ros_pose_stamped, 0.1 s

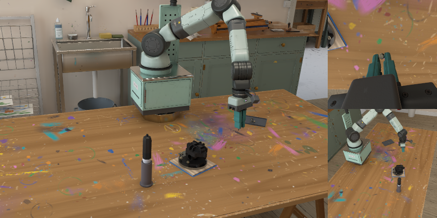R 476 165 143, 9 5 -100, -28 96 2, 11. Camera 1626 -619 775, -86 34 -39, 35 94 4
pose: {position: {x: 0.4765, y: 0.1655, z: 0.1428}, orientation: {x: -0.143, y: 0.989, z: 0.017, w: 0.046}}
gripper: {position: 0.0106}

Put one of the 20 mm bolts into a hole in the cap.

pose: {position: {x: 0.5037, y: 0.1202, z: 0.1449}, orientation: {x: -0.177, y: 0.984, z: 0.007, w: -0.016}}
gripper: {position: 0.0004}
